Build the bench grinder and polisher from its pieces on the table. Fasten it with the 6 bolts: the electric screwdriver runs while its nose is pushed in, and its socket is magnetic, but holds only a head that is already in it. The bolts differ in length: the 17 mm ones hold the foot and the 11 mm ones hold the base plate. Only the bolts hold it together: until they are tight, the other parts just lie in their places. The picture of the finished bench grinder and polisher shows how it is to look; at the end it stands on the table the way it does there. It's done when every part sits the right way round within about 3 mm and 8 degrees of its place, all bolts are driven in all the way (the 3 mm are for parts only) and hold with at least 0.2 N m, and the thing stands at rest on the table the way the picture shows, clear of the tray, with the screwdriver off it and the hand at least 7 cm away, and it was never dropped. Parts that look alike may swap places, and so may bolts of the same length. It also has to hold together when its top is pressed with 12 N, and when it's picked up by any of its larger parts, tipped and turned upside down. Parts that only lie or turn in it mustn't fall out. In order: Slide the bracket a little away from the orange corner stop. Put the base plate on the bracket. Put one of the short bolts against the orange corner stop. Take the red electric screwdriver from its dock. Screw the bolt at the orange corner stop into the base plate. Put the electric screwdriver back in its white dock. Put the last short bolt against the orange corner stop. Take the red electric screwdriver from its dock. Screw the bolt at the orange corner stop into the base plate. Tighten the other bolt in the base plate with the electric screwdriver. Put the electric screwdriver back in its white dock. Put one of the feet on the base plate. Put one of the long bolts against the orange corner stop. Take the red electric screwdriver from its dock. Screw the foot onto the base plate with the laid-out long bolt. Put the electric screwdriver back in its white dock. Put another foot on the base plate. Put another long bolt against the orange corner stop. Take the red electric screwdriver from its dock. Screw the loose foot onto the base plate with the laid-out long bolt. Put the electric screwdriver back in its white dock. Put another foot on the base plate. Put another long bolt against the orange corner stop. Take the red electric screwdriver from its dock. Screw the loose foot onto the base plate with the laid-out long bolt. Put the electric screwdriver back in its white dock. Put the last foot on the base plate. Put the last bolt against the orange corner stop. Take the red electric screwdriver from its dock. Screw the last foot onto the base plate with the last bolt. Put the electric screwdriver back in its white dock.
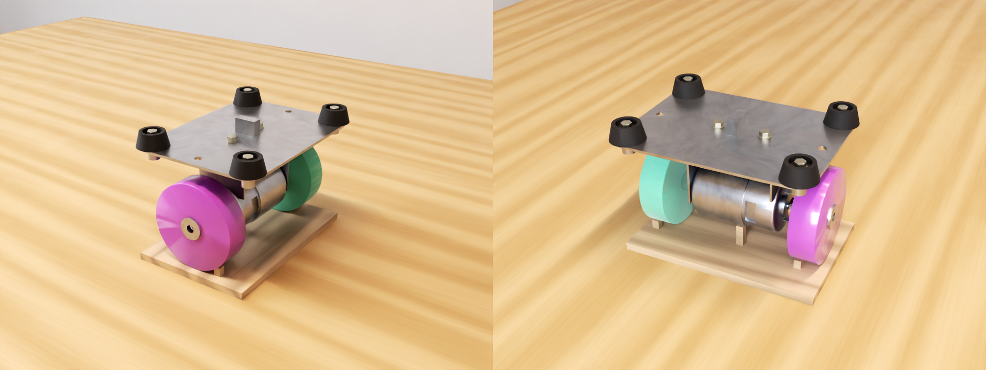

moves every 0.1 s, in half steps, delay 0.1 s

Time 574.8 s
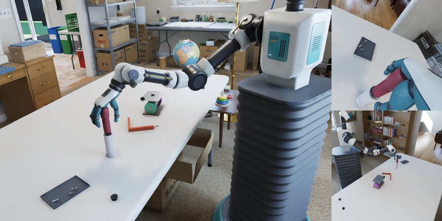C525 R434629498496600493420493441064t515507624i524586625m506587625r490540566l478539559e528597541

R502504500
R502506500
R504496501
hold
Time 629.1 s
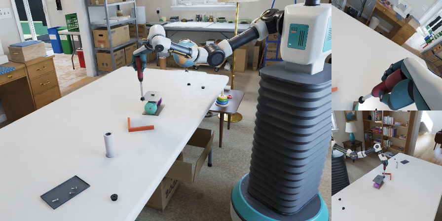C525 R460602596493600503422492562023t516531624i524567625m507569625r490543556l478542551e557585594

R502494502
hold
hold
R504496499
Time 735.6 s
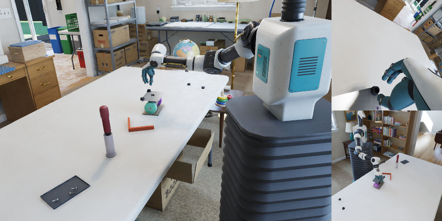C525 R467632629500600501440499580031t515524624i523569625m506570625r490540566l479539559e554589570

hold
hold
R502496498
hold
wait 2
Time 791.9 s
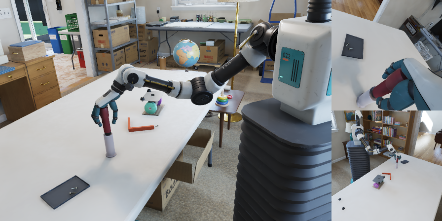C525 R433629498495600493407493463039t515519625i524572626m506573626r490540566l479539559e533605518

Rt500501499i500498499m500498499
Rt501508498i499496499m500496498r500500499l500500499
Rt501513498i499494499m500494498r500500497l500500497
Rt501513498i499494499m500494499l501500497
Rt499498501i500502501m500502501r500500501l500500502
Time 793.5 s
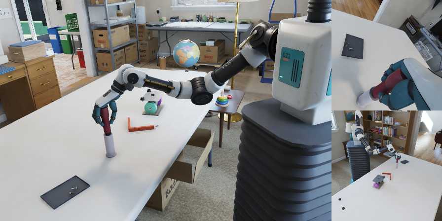C525 R433629498495600493407493463023t516529624i524565625m506568625r490541557l479541552e533605518

Rr500501499l500501499
Rr499501499l500501499
hold
Rr500501499
Rr500501499
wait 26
R504496499
R504490499
R502480500
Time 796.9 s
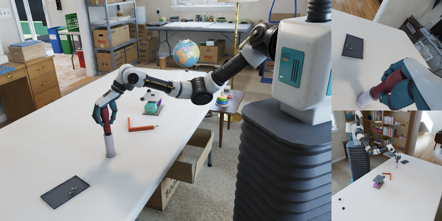C525 R433629498495600493407493463023t516529624i524565625m506568625r490543556l478542551e534605518

R502462498m499489496
R502442498t502518494
R502428498
R502418498
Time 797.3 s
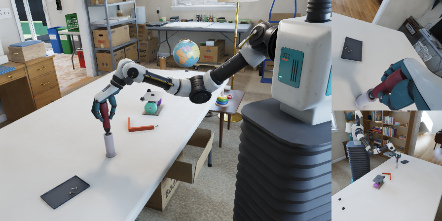C525 R433620498495600493407493463022t516529624i524565625m505568625r490543556l478542551e531602519

R502414498
R504414499
R504412499t501518494
R502412498
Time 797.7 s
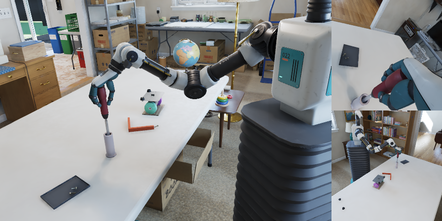C525 R433603498495600493407493463022t516529624i524565625m505567625r490543556l478542551e526596519

R502418498
R504432499
R504450499t500518494
R504462499
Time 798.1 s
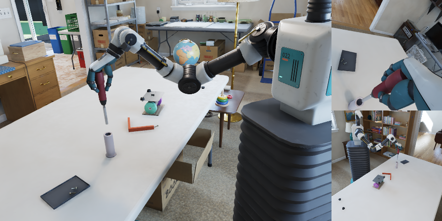C525 R433589498495600493407493463022t516529624i524565625m505568625r490543556l478542551e521590517

R504478499
R502488498
hold
hold
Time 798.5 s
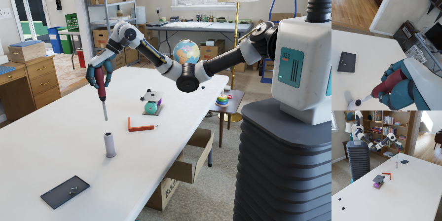C525 R433587498495600493407493463022t516529624i524565625m505568625r490543556l478542551e520589516

R504494499m501490496
hold
B498498501
B494495502
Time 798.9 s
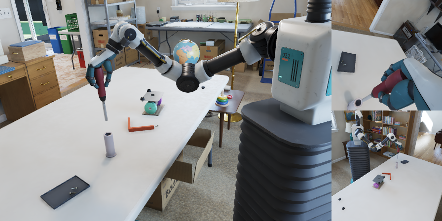C525 R433587498495600493407493463022t516529624i524565625m507568625r490543556l478542551e520589517

B489490504
B483485506
B478481508
B475477510
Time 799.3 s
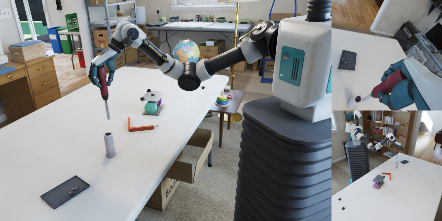C525 R436587503496600493408493461022t516529624i524565625m507568625r490543556l478542551e524589524

B472474511
B469472512
B467471513
B466469513
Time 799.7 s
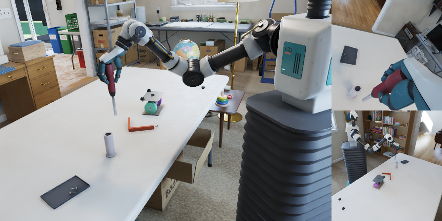C525 R442587513496600492409493458022t516529624i524565625m507568625r490543556l478542551e528589536

B464468514
B465469513
B468471512
B470472512
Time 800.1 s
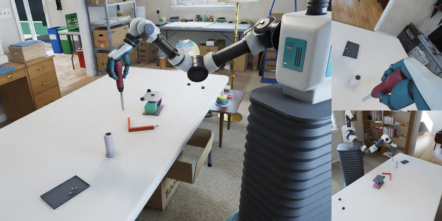C525 R449587525496600492411493455022t516529624i524565625m507568625r490543556l478542551e534589551

B472474511
Rt501518494 B475478510
B479482508
B483485506
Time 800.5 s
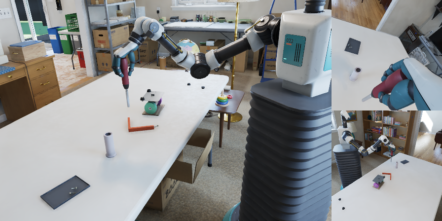C525 R453587533496600492413493452022t516529624i524565625m507568625r490543556l478542551e537589561

B489490504
B494495503
Rm499489496 B497498501
B494496502
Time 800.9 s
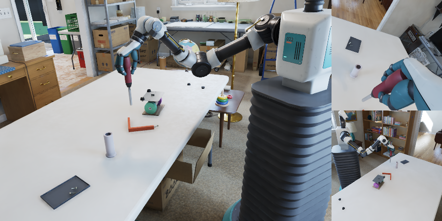C525 R454587535496600492413493451022t516529624i524565625m506568625r490543556l478542551e538589565

Rt502518494 B488492504
B482488506
B477485508
B471481510
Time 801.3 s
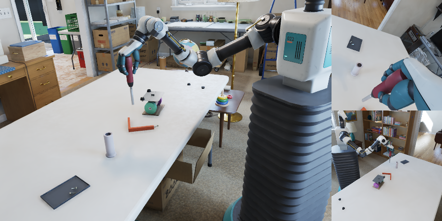C525 R458587540497600492414493450022t516529624i524565625m506567625r490543556l478542551e541589572

Rt501518494 B466478512
B463475513
B462474513
B460473514
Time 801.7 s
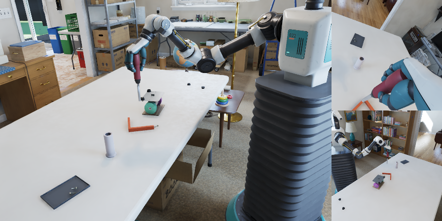C525 R465587550497600492416493446022t516529624i524565625m506567625r490543556l478542551e547589585

B459473514
Rt500518494 B460473514
B462474513
B465476512
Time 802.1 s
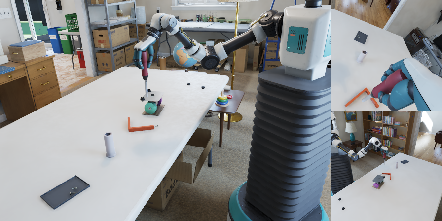C525 R473587562497600492418493443022t516529624i524565625m506568625r490543556l478542551e553589599

B469479511
B473482510
B478486508
B484490505
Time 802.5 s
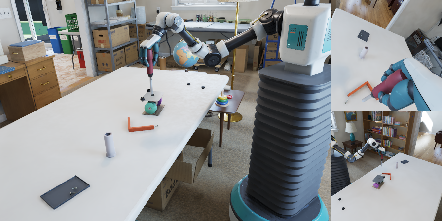C525 R478587570497600491420493441022t516529624i524565625m506568625r490543556l478542551e557589609

B490493503
hold
hold
hold
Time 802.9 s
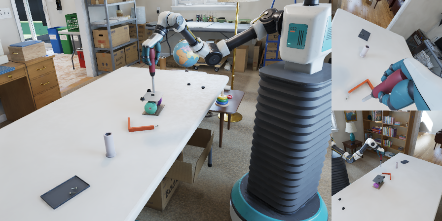C525 R479587572497600492420493440022t516529624i524565625m506568625r490543556l478542551e558589612

hold
hold
hold
hold
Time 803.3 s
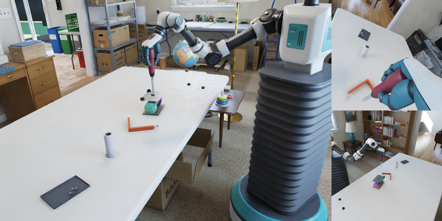C525 R479587572497600492420493440022t516529624i524565625m506568625r490543556l478542551e558589612

hold
hold
hold
hold
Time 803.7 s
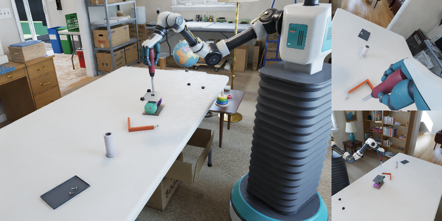C525 R479587572498600492420493440022t516529624i524565625m506568625r490543556l478542551e558589612

hold
R504498501502498502500
R504506499503494505500
R506520499508488510500
R508536500513482515500
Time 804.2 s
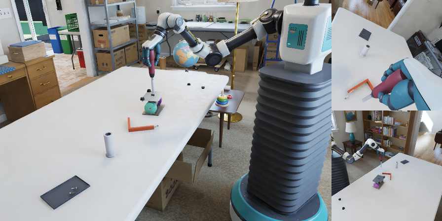C525 R479590572494600494423492436022t516529624i524565625m506568625r490543556l478542551e559591613

R510554502516474520500
R514566503522466523500
R518574504525462526500
R520574504525462528500
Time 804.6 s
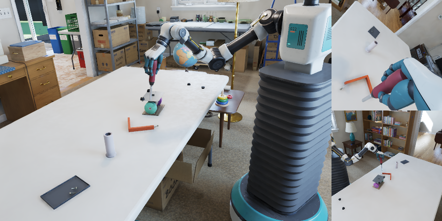C525 R480604573478597507441492419022t516529624i524565625m506568625r490543556l478542551e565599617

R524570505523462527500
R527568508523460529500
R531566506523460529500
R535564507525460528500
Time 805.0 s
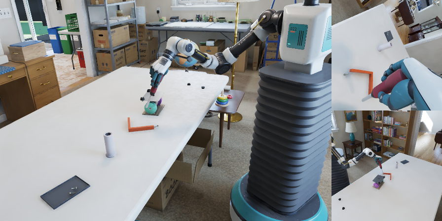C525 R484620574456589513467498405022t516529624i524565625m506568625r490543556l478542551e575607626

R538562506525460528500
R540558506523460527500
R544554505521460527500
R548550506521460529500
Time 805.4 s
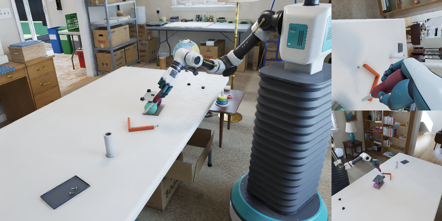C525 R491633576436576512495512401022t516529624i524565625m506568625r490543556l478542551e586613634

R550546506521460529500
R552544506521460529500
R556540505521460529500
R560538506520460531500
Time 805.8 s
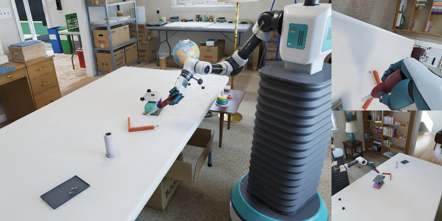C525 R501642577419559501520528406022t516529624i524565625m506568625r490543556l478542551e597616643

R564534507518458530500
R568530506518460530500
R568524506516462530500t499518495
R569522504514464529500
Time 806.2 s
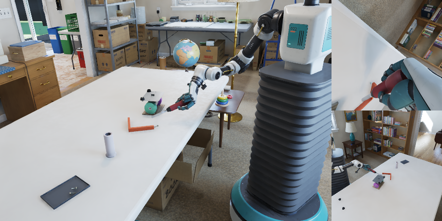C525 R514649577410541483537546419022t516529624i524565625m506568625r490543556l478542551e610614653

R558520504513468527500
R547522501510476520500
R531522500505484513500t500518494
R516522499503492507500
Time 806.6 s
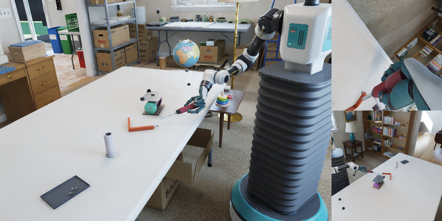C525 R524653577409528468542558431022t516529624i524565625m506568625r490543556l478542551e619613657

R508518500502496502500
R505512497
R503506496
hold
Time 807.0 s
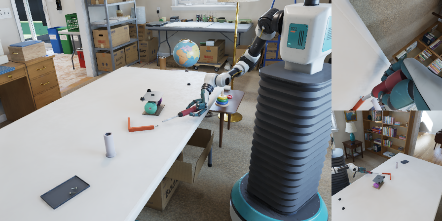C525 R525657577410528467543559432022t516529624i524565625m506568625r490543556l478542551e621615655

hold
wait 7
Rm500489495
hold
hold
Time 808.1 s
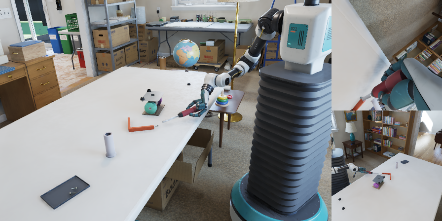C525 R525657577410528467543559432022t516529624i524565625m506568625r490543556l478542551e621615655

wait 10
Rm500489496
R500498498
R498500498500500502500
R496504497
R495508497
